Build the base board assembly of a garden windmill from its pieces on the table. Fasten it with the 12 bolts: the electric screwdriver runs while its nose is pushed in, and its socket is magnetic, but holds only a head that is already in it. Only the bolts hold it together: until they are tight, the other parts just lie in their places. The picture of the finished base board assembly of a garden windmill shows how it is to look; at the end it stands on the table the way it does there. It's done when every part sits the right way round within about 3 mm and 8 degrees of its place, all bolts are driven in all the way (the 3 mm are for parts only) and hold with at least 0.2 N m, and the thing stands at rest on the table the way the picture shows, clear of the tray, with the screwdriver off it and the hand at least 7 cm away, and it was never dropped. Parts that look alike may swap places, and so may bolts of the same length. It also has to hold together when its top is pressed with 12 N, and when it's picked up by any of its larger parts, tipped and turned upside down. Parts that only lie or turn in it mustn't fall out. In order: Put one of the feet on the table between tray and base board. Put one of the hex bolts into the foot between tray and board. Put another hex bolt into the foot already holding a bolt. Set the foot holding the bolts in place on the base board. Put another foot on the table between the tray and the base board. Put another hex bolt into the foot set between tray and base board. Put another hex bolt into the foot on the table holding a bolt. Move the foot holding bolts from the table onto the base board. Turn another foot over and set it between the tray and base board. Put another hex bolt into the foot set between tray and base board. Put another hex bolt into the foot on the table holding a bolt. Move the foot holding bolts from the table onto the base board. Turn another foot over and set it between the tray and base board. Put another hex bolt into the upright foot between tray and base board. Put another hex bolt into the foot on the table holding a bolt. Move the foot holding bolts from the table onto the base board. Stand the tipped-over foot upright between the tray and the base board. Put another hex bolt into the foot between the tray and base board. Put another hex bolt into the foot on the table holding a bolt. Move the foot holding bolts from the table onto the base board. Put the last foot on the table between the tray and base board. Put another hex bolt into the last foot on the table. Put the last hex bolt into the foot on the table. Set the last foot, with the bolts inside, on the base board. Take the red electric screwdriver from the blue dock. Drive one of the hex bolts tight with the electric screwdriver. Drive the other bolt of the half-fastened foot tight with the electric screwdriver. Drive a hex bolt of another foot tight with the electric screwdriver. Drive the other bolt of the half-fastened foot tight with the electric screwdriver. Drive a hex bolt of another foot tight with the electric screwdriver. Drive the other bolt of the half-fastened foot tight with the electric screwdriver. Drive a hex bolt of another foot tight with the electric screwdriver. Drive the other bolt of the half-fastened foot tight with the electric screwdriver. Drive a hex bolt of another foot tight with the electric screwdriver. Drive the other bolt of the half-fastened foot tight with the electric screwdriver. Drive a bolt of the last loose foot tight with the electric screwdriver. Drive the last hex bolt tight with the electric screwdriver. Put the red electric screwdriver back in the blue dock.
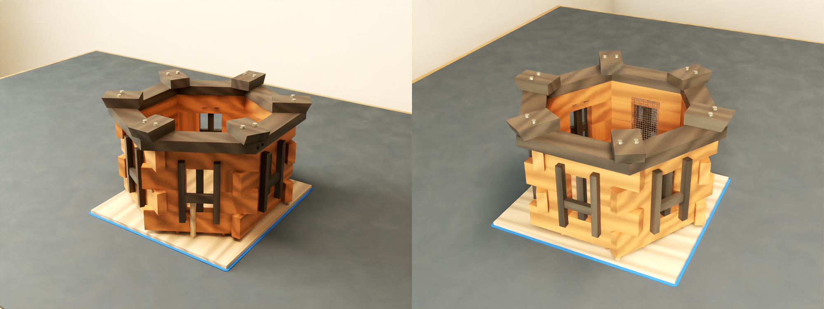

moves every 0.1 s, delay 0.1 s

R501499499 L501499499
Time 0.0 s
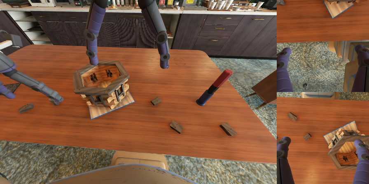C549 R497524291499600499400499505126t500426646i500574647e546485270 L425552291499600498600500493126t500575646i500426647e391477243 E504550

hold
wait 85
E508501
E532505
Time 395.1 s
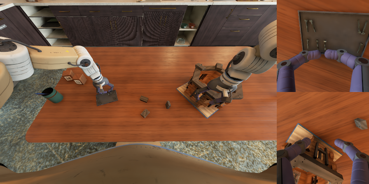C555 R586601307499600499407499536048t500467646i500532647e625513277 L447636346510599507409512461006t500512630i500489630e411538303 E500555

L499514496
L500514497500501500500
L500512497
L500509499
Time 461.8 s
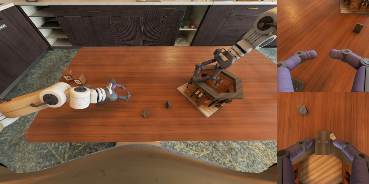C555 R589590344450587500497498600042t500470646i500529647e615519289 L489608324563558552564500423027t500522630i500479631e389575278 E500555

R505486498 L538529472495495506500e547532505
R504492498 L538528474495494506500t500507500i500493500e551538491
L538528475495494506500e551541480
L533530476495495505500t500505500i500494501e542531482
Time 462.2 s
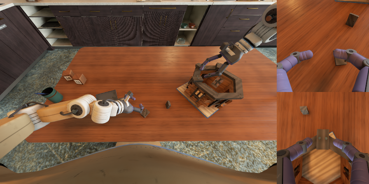C555 R591586344450587500497498600042t500470646i500529647e614516289 L504622313553567551569500428042t500530631i500472631e410591276 E500555

L525531481497496504500t500503501e530514494
L515529488499497503500
L506523494
L501513498
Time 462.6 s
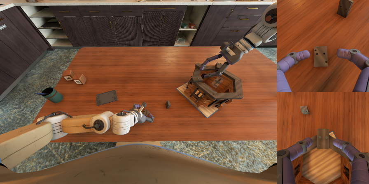C555 R591585344450587500497498600042t500470646i500529647e613516290 L514634307547573551573501432050t500534631i500467632e418593276 E500555

L499505499
hold
hold
hold
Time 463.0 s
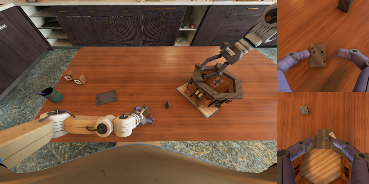C555 R591586344450587500497498600042t500470646i500529647e613516290 L514637306547572551573501432050t500534631i500467632e418593276 E500555

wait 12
L499499500
L498502503
L498506507
L500510509
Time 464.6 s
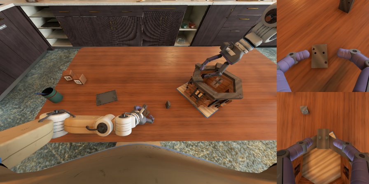C555 R591586344450587500497498600042t500470646i500529647e613516290 L514638308547572551573501432050t500534631i500467632e418593276 E500555

L503511510
L505510509
L505507506
hold
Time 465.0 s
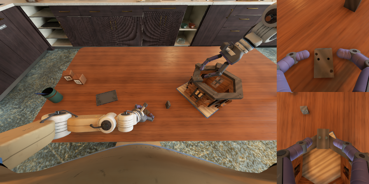C555 R591586344450587500497498600042t500470646i500529647e613516289 L516643312547572551573501432050t500534631i500467632e421594276 E500555

hold
Lt500499500i500501499
Lt500488499i500512499
hold
Li500512500
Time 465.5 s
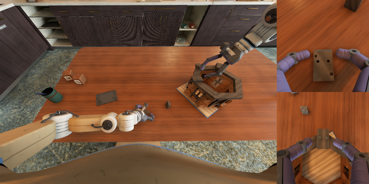C555 R591585344450587500497498600042t500470646i500529647e613516289 L516643312547572551573501432038t500527631i500473631e421594276 E500555

Lt500496499i500505499
Lt500499498i500503498
Lt500496497i500508496
Lt500493496i500512494
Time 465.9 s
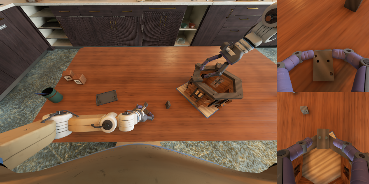C555 R591586344450587500497498600042t500470646i500529647e613516290 L516643312547572551573501432030t500524630i500477631e421594276 E500555

hold
Lt500492497i500512495
hold
hold
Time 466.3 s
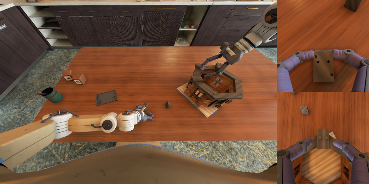C555 R591586344450587500497498600042t500470646i500529647e613516290 L516643312547572551573501432028t500523630i500478630e421594276 E500555

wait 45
L499497499
L499493499
L499487499
L500479499
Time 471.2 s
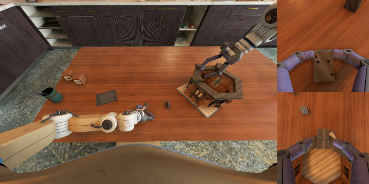C555 R591586344450587500497498600042t500470646i500529647e613516290 L516641312547572551573501432028t500523630i500478630e420594275 E500555

L500478499e502507491
L499482499
L499489499
L499494499500500500500
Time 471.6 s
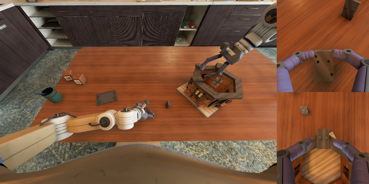C555 R591585344450587500497498600042t500470646i500529647e613516290 L516634312547572551573501432028t500523630i500478630e421596273 E500555

Li500512495
hold
hold
hold
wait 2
